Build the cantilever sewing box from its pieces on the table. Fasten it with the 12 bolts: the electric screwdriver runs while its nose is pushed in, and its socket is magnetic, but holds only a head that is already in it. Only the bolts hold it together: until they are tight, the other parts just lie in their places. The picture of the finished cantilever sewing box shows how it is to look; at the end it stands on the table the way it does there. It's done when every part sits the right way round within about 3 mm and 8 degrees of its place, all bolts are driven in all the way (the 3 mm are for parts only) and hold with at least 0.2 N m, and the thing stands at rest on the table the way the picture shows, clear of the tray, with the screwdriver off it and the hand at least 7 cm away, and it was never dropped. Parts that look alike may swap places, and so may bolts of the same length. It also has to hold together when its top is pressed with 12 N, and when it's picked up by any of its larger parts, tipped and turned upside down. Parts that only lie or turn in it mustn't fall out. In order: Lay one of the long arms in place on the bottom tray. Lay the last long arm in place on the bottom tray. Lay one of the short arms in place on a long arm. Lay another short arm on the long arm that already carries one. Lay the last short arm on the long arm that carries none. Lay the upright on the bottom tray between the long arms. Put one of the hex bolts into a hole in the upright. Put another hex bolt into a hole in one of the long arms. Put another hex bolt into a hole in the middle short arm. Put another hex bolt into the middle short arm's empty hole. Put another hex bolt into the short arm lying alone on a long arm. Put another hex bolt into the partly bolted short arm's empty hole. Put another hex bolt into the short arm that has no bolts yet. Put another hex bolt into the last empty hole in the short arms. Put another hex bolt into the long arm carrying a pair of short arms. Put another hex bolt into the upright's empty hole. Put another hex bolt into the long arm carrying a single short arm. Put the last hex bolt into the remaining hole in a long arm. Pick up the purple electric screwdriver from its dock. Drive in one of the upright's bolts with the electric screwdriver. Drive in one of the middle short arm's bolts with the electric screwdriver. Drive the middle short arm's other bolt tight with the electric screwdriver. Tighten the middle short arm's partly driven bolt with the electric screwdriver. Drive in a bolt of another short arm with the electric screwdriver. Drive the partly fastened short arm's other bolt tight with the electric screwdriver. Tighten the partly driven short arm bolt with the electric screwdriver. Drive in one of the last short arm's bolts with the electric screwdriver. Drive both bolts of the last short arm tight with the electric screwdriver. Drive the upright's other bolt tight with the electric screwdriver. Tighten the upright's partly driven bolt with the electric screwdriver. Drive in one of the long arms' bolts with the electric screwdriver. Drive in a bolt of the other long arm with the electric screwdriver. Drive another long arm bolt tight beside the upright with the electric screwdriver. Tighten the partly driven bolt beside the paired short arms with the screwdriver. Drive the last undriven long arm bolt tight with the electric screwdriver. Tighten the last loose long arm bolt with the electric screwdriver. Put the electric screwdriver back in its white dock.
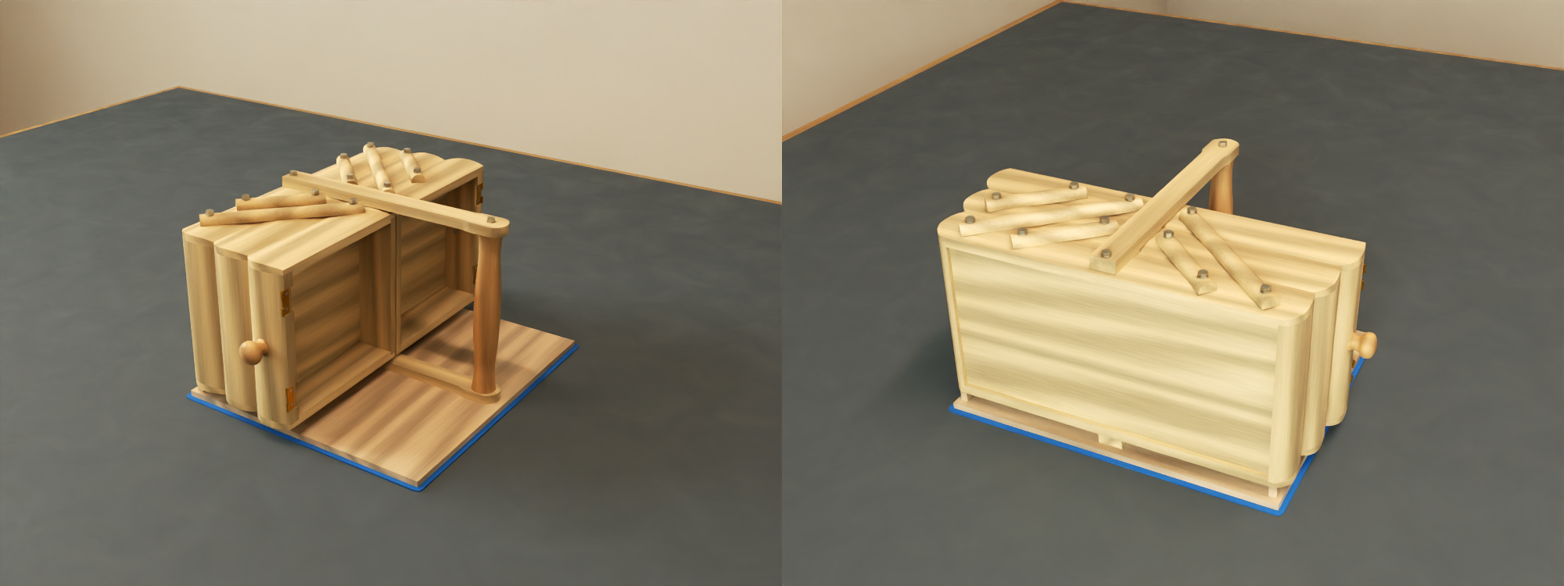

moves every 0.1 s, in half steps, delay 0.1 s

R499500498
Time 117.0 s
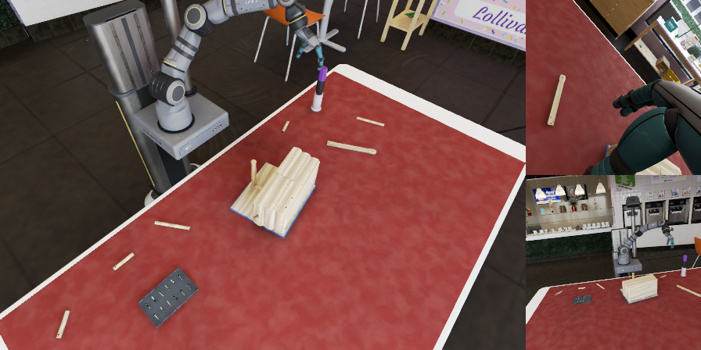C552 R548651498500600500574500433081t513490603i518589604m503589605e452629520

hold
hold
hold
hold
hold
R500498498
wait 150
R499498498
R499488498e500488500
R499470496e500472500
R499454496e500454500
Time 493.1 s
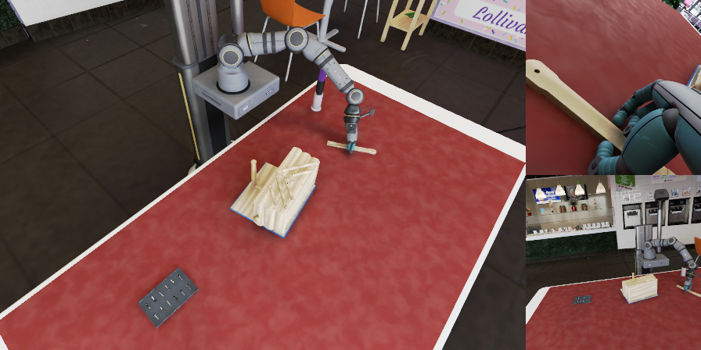C552 R601737472514599497475500403011t514523589i515555590m506537560e540654536

Rt500503500i500498500m500500497
Ri500498500
Rt500502500i500497500m500500497
Rt500503499
R498500500i501497499m500500497
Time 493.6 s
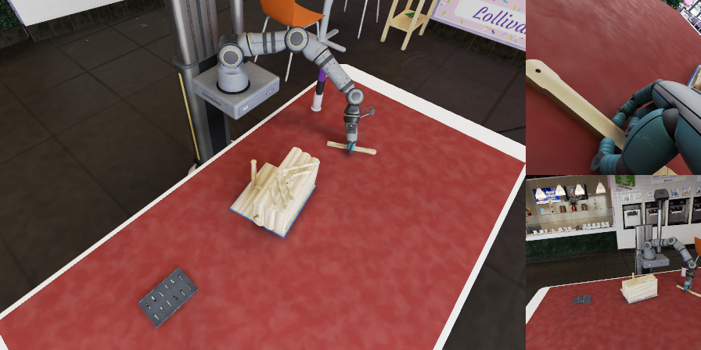C552 R601737472514599497475500403007t514526590i515553591m506537556e540654536

Rt501504499i501496499
hold
Rm500501499
Rm500501499
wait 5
R499492498
R499476498
R499464498t500504499i500496498
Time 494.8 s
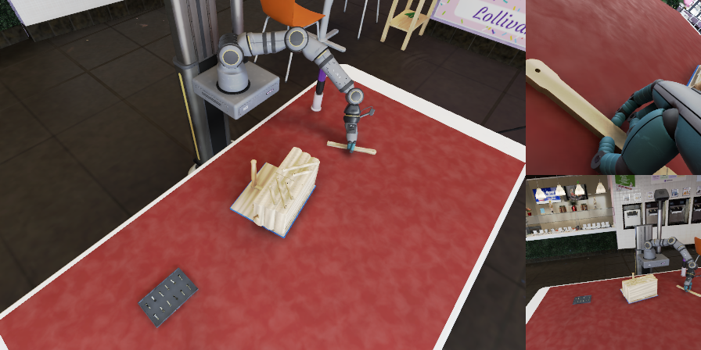C552 R601736472514599497475500403006t515526590i515553591m506538553e540653536

R498460500
R500468500
hold
hold
hold
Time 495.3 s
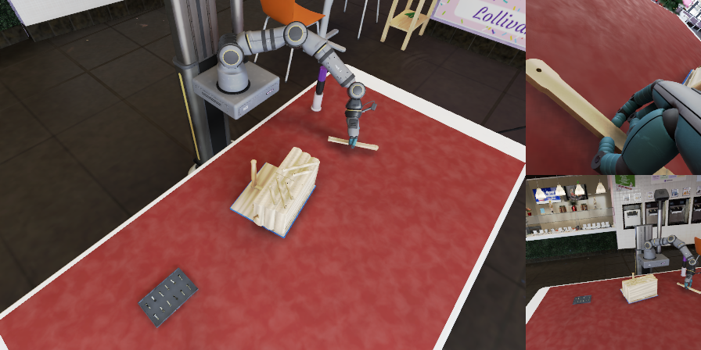C552 R601730472514599497475500403006t515526590i515553591m506538553e539649537

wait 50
Rt500504498
hold
hold
hold
hold
Rt500504499
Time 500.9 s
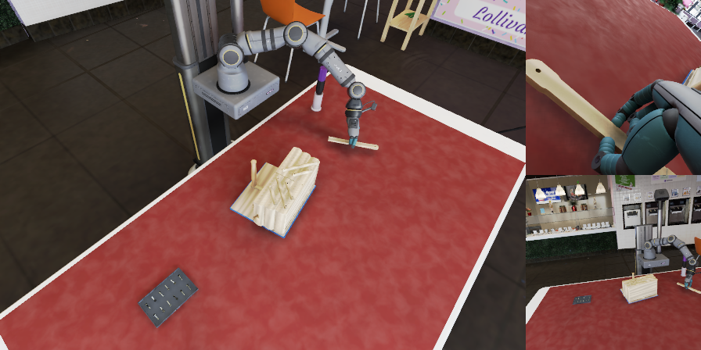C552 R601730472514599497475500403006t514526590i515553591m506538553e539649537

hold
hold
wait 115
R498496501500494500500
R497492503500484500500
R496492509500474500500
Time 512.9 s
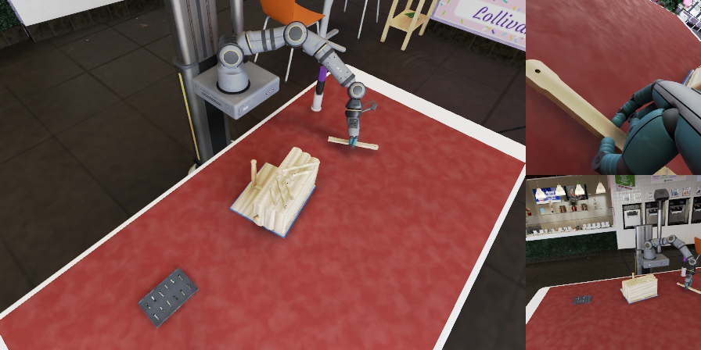C552 R601730472514599497476500403006t514526590i515553591m506538553e539649537

R495496513500466500500
R492502515500460500500
R492506517500458500500
R492510517500456500500
R494514517500456500500
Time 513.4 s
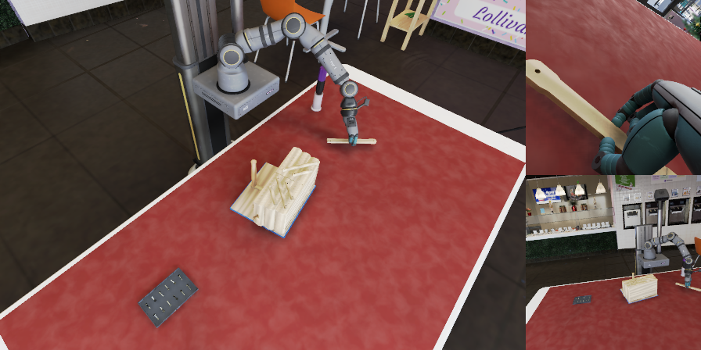C552 R600729475514599501502500400006t514526590i515553591m506538553e536641540

R494516515500460500500
R495518513500468500500
R496514507500478500500
hold
hold
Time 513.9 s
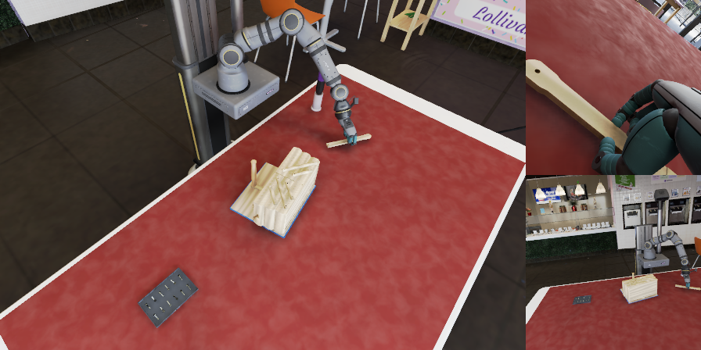C552 R599733479513599504530500405006t514526590i515553591m506538553e535638538

hold
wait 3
R498502500
R498510500500500498500
R498516500
R498518500i501496499
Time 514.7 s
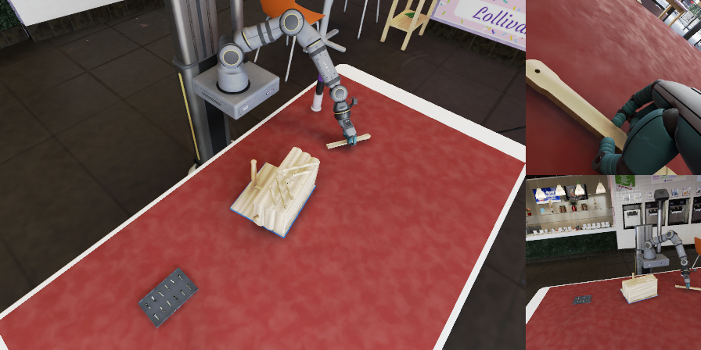C552 R599734479513599504532500405006t514526590i515553591m506538553e535638538

R500514500
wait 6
Rt500502499i500498499
Rt500501500i500499500
Rt500499500i500501500
Rt500498500i500502500
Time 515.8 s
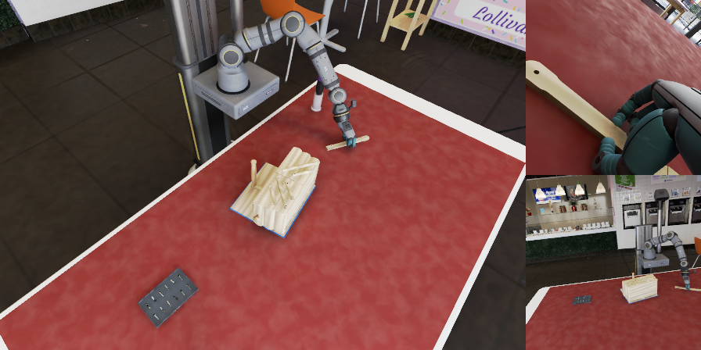C552 R599737479513599504532500405007t514525590i515553591m506538553e536640538

R498502500t500497500i500503500
Rt500497500i500503500
Rt499494502i499506500m500499503
Rt500494502i499506501m500500505
Rt500494501i499506501m500500505
Rt500494501i499502501m500500505
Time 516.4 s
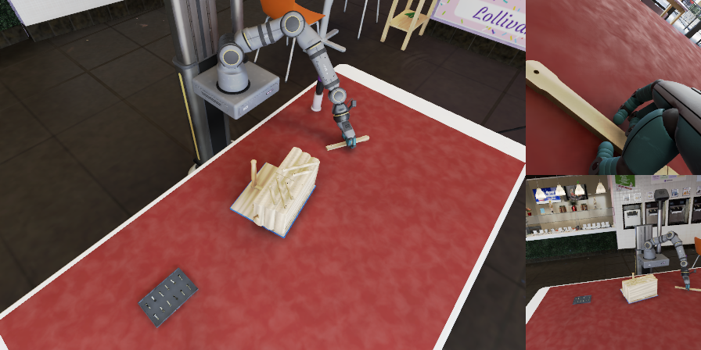C552 R599737479513599504532500405015t514521590i514559591m506537556e536640538

Rm499500504
Rt500498500i499500500m499499504
Rt500501500i500498500
Rt500505499i500496499m500500499
Ri501496499m501500497
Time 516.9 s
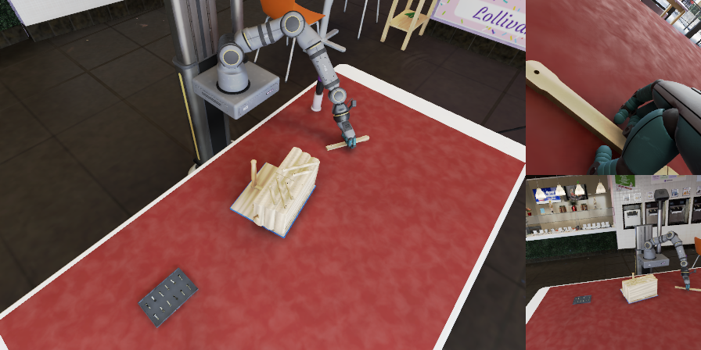C552 R599737479513599504532500405017t514518590i514560591m505536562e536640538

Rt501505499i501496499
Rm500500497
Rt500498501i499503501m500500499
R500498498m500500504
R500482498t499495502
